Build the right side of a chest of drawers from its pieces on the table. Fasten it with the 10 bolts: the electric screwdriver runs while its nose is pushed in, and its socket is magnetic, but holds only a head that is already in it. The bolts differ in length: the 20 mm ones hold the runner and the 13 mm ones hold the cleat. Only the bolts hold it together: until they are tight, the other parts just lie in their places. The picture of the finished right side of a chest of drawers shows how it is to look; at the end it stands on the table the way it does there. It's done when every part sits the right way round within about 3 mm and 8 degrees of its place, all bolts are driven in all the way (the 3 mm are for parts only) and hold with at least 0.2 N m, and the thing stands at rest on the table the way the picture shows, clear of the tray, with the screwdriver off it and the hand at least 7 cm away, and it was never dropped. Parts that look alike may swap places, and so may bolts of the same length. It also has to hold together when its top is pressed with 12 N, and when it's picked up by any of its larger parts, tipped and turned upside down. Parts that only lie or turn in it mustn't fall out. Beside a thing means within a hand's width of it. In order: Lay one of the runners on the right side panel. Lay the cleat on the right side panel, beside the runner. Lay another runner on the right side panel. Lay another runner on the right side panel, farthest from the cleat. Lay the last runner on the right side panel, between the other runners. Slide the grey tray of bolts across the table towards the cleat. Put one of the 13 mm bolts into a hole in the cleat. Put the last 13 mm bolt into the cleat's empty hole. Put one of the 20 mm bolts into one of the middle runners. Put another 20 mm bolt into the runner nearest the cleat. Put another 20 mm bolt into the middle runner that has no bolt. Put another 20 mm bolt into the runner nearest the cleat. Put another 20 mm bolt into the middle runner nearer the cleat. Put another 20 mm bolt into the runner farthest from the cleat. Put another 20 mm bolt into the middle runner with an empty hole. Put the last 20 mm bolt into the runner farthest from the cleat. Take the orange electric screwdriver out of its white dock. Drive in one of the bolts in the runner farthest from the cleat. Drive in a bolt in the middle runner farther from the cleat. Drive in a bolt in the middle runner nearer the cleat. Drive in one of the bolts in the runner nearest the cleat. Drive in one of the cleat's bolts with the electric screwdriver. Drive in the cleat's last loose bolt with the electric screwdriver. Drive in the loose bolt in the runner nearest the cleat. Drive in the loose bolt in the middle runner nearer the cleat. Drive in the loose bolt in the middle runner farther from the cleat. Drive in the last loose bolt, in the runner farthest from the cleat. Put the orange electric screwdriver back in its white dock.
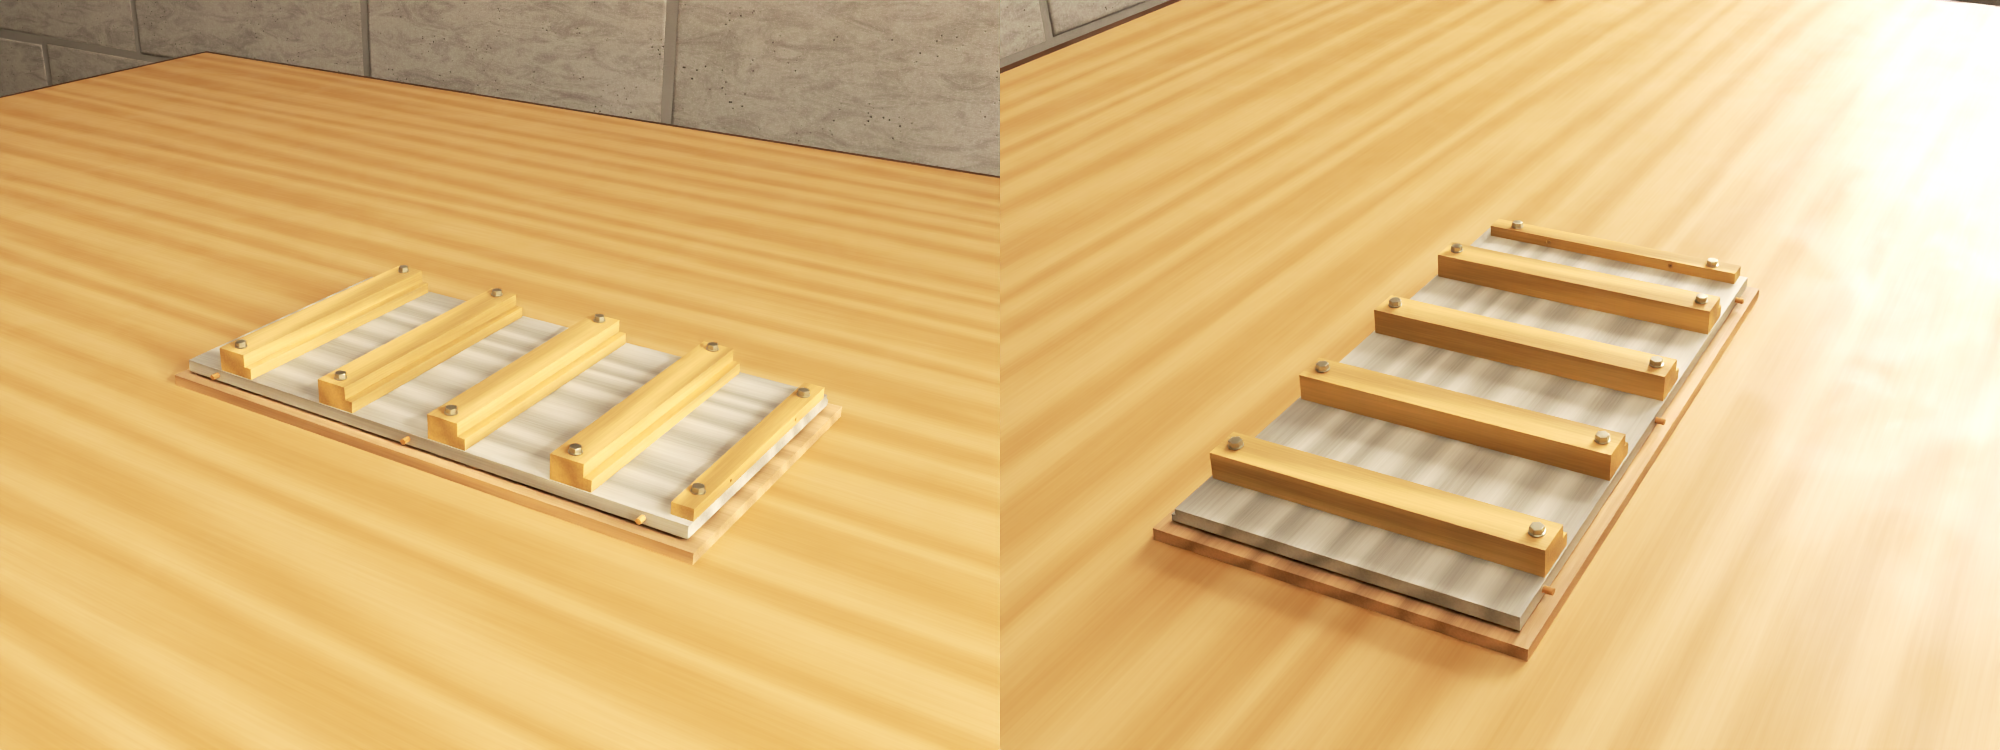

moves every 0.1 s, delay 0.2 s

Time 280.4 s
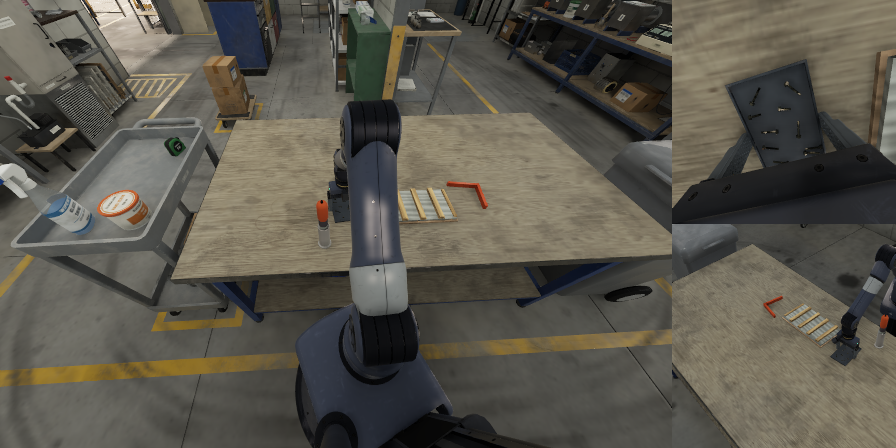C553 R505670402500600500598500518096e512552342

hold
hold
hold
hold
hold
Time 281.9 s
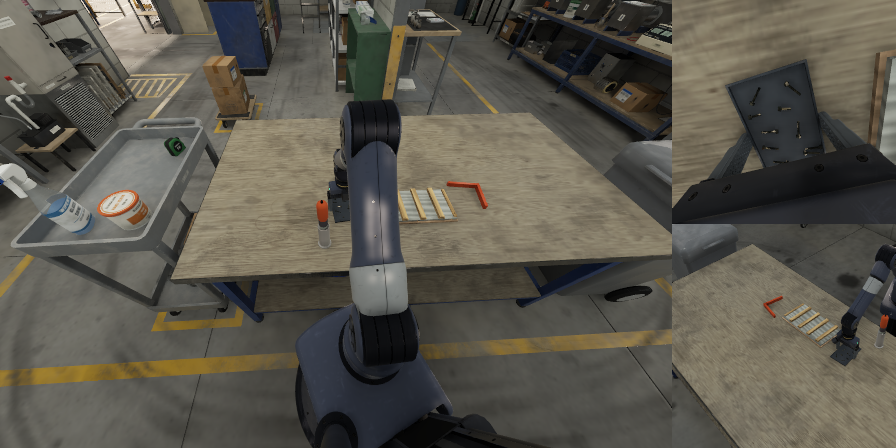C553 R505670402500600500598500518096e512552342

hold
hold
hold
hold
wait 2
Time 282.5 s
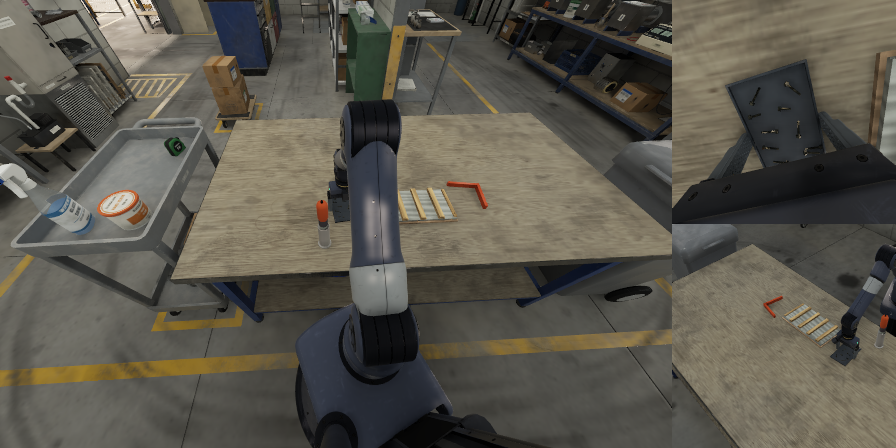C553 R505670402500600500598500518096e512552342

hold
hold
hold
hold
hold
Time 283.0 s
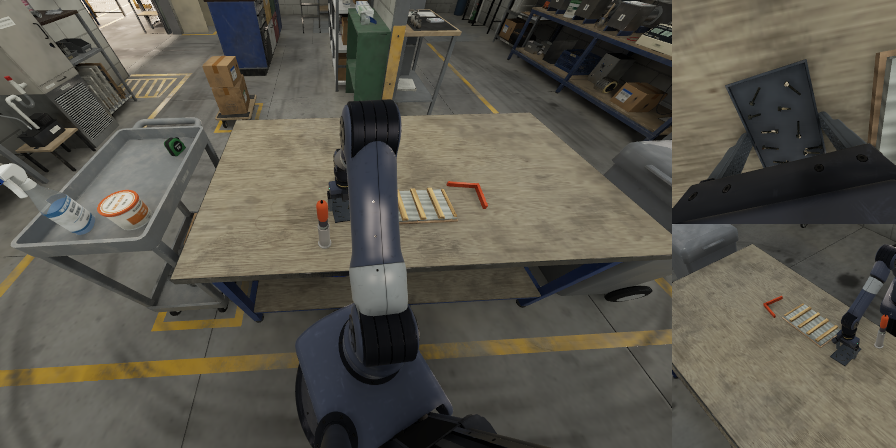C553 R505670402500600500598500518096e512552342

hold
hold
hold
hold
R500501497499500500500
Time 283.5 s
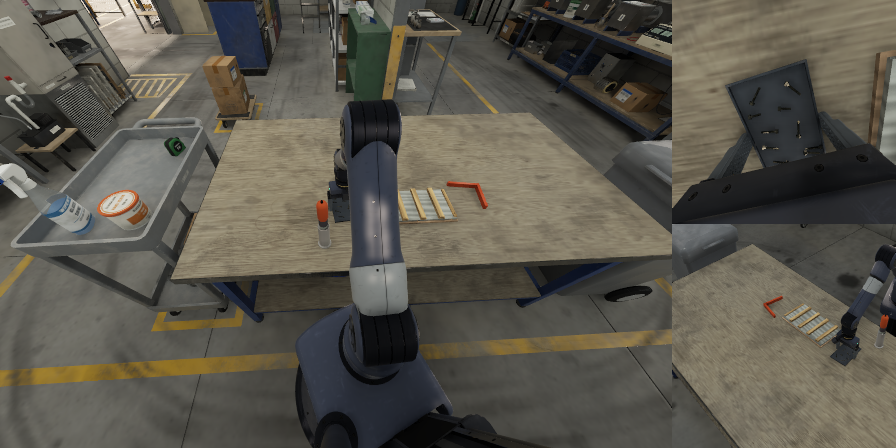C553 R505670402500600500598500518096e512552342

hold
hold
hold
hold
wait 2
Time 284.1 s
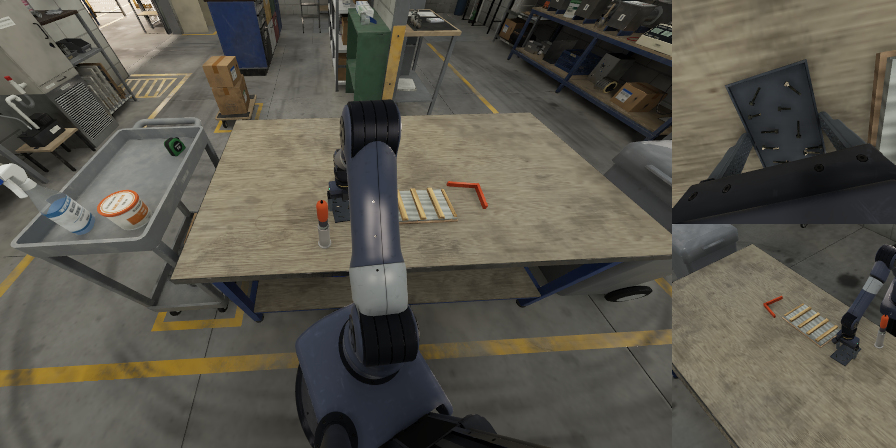C553 R505670402500600500598500518096e512552342

hold
hold
hold
hold
hold
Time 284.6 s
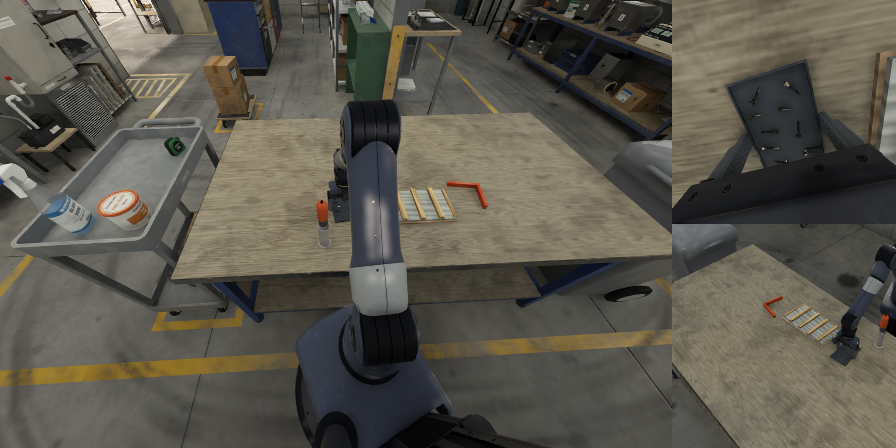C553 R505670402500600500598500518096e512552342

hold
hold
hold
hold
R500500498
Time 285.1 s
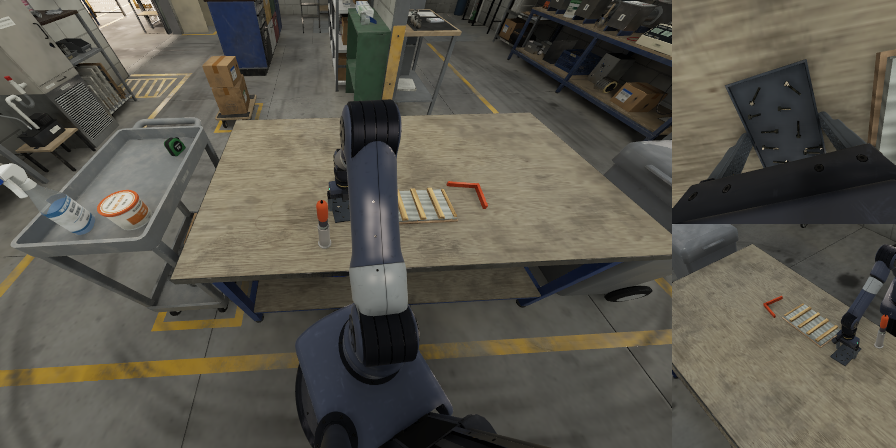C553 R505670402500600500598500518096e512552342

R500498498
R500497498
R500495498
R500494499
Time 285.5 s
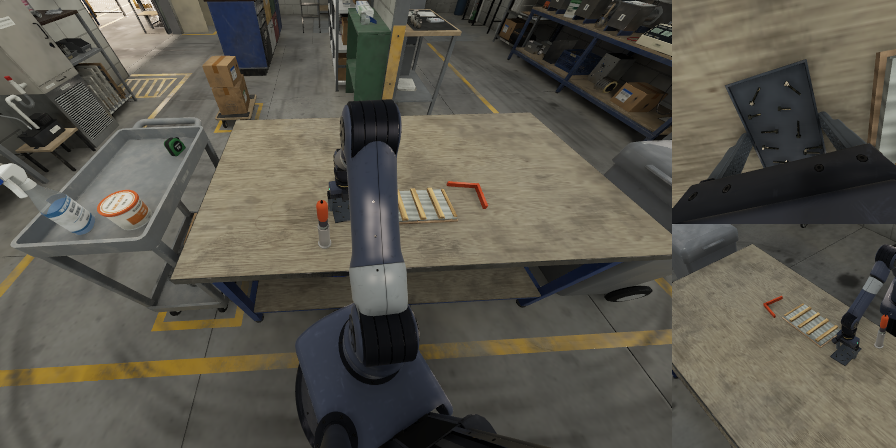C553 R505670402500600500598500518096e512552342

R499494500
hold
R500493500
hold
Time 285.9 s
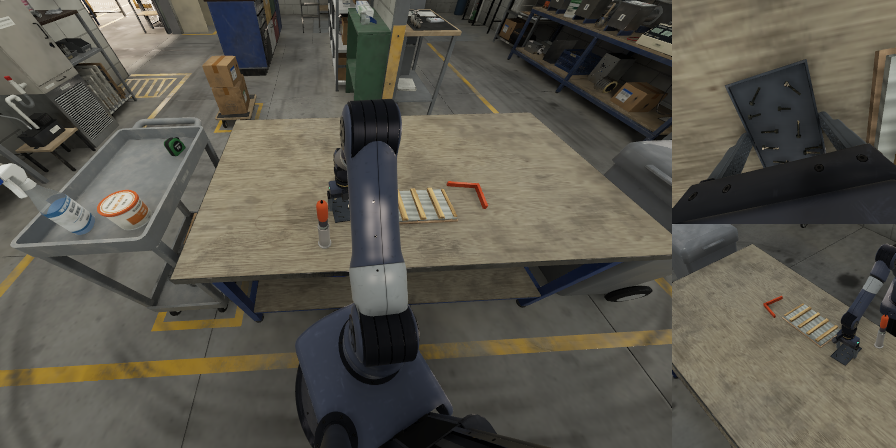C553 R505670401500600499598500518096e512552341

hold
R500497499
hold
hold
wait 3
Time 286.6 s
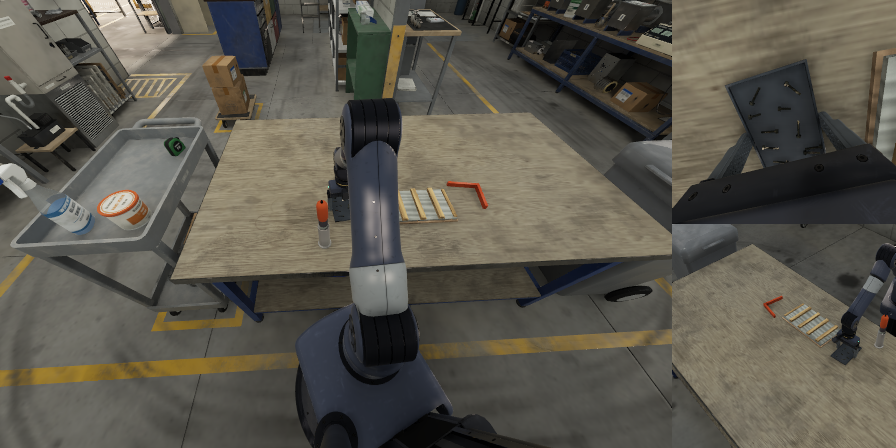C553 R505669401500600499598500518096e512552341

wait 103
R502497495500498500500
R505497489500496500500
R507496482501493500500
R508496478501490500500
R508496475500488500500
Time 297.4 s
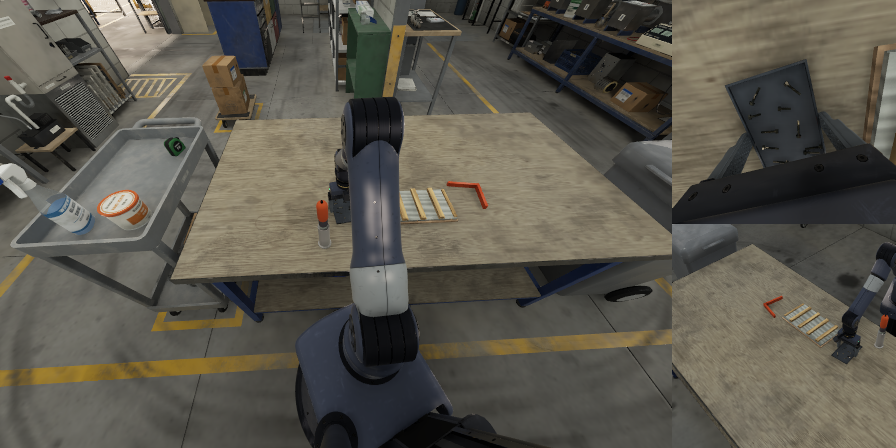C553 R506669399500600500597500523096e512551340

R507496475499487500500
R508496475499486500500
R509497476500486500500
R510497475500486500500
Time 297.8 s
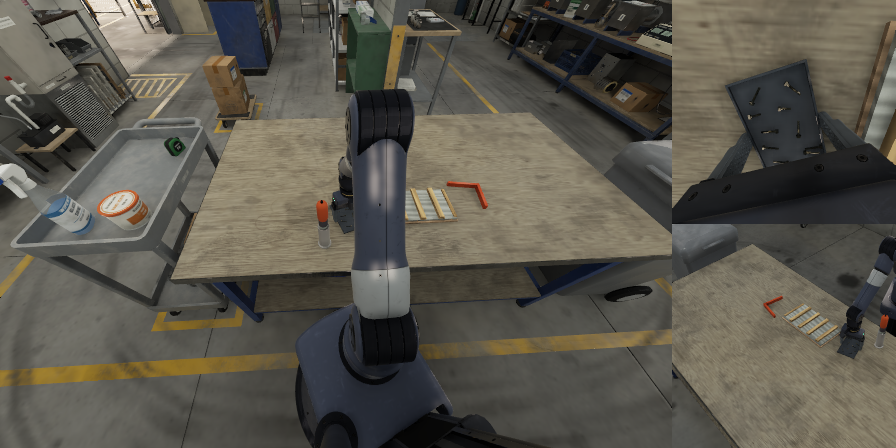C553 R509669388500600500591500541096e514546335

R510496476500485500500
R510496477500485500500
R510497476500485500500
R509497476500485500500
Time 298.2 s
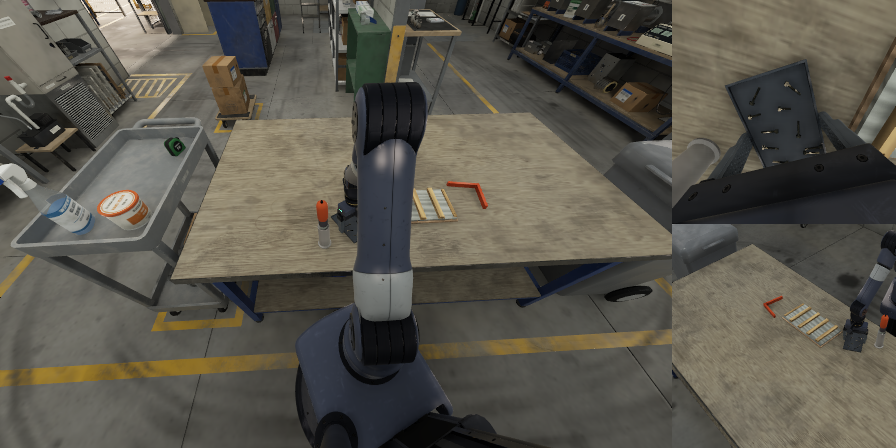C553 R513669378500600500580500560096e516541330

R510497476500485500500
R511496478500486500500
R511496477500486500500
R514496478500486500500
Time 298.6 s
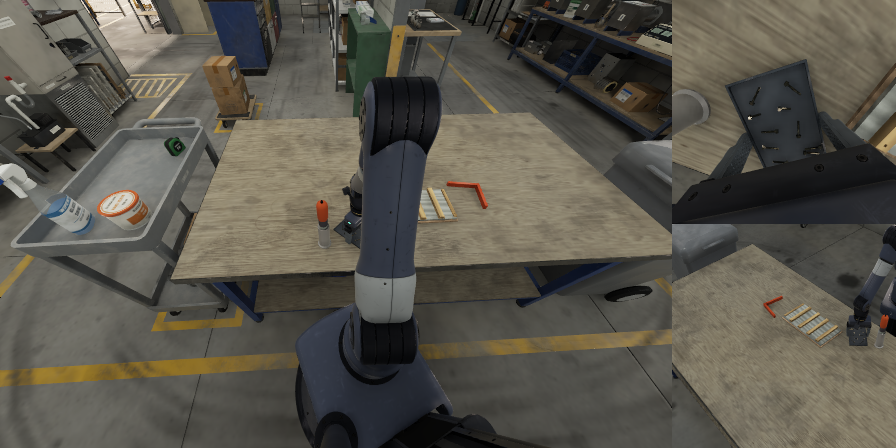C553 R518669368500600500564500577096e518538325

R519496479500487500500
R523496483500487500500
R524496487500487500500
R524497491500486500500
